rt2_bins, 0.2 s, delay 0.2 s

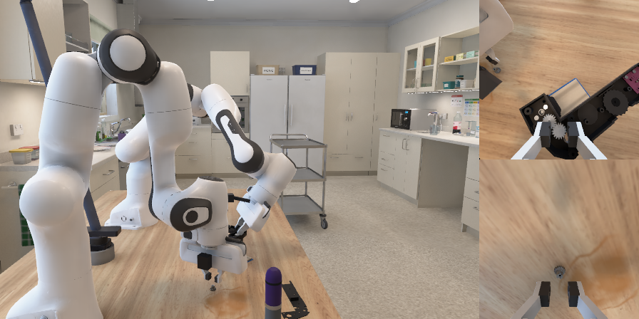R 392 -217 42, 0 0 -100, 87 -50 0, 20. L 476 -33 111, -59 -11 -80, -18 98 0, 19. Camera 425 -1118 524, 5 99 -16, 100 -5 0

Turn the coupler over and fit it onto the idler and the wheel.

0 128 128 128 128 128 128 191 128 128 128 128 128 128 154
